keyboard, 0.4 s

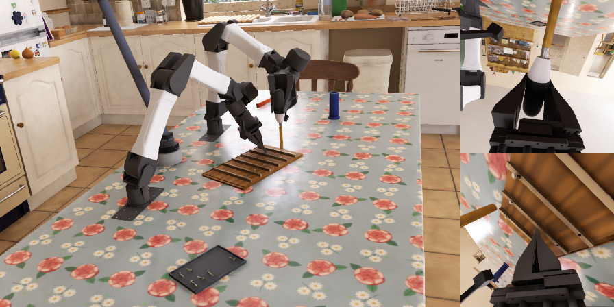R 72 597 1472, 49 87 2, -87 50 -7, 0. L 121 444 1414, -35 16 -92, 93 -3 -36, 36. Camera 1389, -3 38 92, 100 7 0

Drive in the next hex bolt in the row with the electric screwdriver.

L> a1 r1 s1 x3
